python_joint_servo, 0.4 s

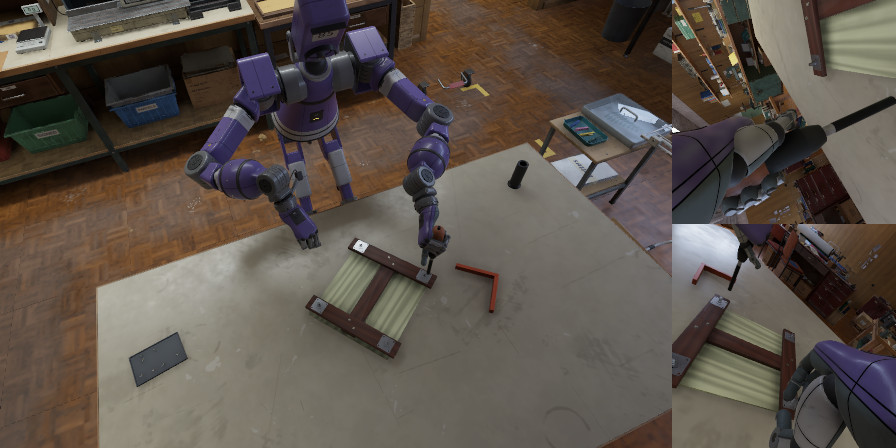R joints 84 54 -47 110 59 -75 25, 557 -207 172, 0 -1 -100, 94 34 0, 4, tips 17 33 106, 18 61 108, 6 44 74, -10 40 66. L joints 101 27 -71 74 16 -43 -22, 784 132 225, 81 49 -33, -49 87 9, 0, tips 65 -96 79, 21 -30 73, 6 -26 66, -11 -26 62. Torso joints 382. Base. Camera 1227 -319 1119, -59 18 -79, 35 93 -5
right.servo_j([1.472, 0.937, -0.814, 1.916, 1.021, -1.313, 0.435])
right.gripper.move(0.004)
right.move_thumb(0.017, 0.033, 0.106)
right.move_index(0.018, 0.061, 0.108)
right.move_middle(0.006, 0.044, 0.074)
right.move_ring(-0.010, 0.040, 0.066)
left.servo_j([1.770, 0.466, -1.246, 1.294, 0.277, -0.745, -0.390])
left.gripper.move(0.000)
left.move_thumb(0.065, -0.096, 0.079)
left.move_index(0.021, -0.030, 0.073)
left.move_middle(0.006, -0.026, 0.066)
left.move_ring(-0.011, -0.026, 0.062)
torso.move(0.382)
base.move(0.000, 0.000, 0.000)

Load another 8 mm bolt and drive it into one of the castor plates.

right.servo_j([1.473, 0.937, -0.813, 1.917, 1.022, -1.314, 0.435])
right.gripper.move(0.005)
right.move_thumb(0.018, 0.032, 0.106)
right.move_index(0.018, 0.061, 0.107)
left.servo_j([1.825, 0.667, -1.221, 1.686, 0.405, -0.928, -0.408])
left.move_thumb(0.064, -0.096, 0.080)
left.move_index(0.021, -0.031, 0.069)
left.move_middle(0.006, -0.029, 0.061)
left.move_ring(-0.011, -0.029, 0.058)
